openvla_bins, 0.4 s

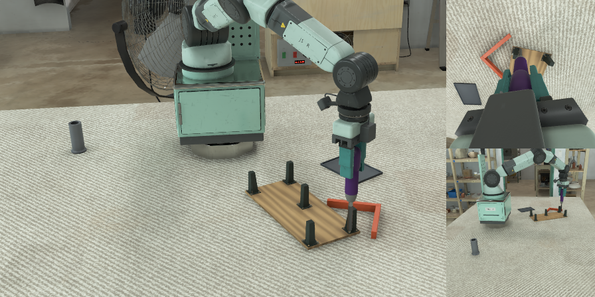R 286 44 1443, 5 91 42, -67 34 -66, 35. Camera 840, -4 -91 -42

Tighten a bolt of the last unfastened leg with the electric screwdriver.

128 130 129 128 128 128 1
